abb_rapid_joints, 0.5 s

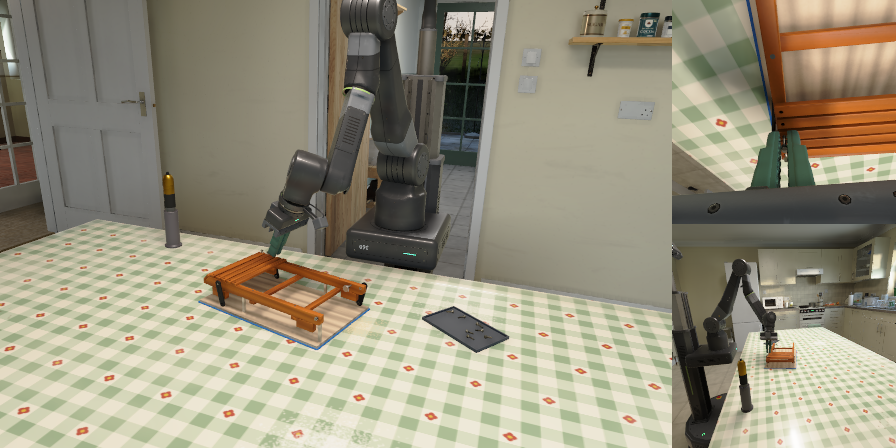R joints 11 41 111 -42 38 128, 427 -216 87, -11 -39 -91, 97 -24 -2, 6. Torso joints 432. Base. Camera 1383 274 504, -90 -32 -31, -34 94 3
MoveAbsJ [11.3,40.7,110.8,-41.6,38.1,127.6], vmax, fine, tool0;
g_MoveTo 6.0;
Set_torso [432.3];
Set_base [0.0,0.0,0.0];

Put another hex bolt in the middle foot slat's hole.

MoveAbsJ [11.5,40.9,110.9,-42.0,37.7,127.9], vmax, fine, tool0;
g_MoveTo 0.1;
Set_base [0.0,-0.1,0.0];
